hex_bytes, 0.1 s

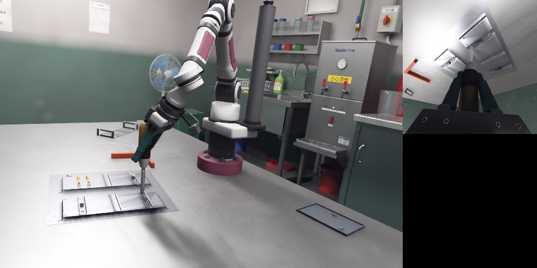R -138 253 792, -46 87 18, -35 1 -94, 33. Camera 376, 2 22 98, 100 -10 0

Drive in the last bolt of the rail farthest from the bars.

800800800800800800FE2
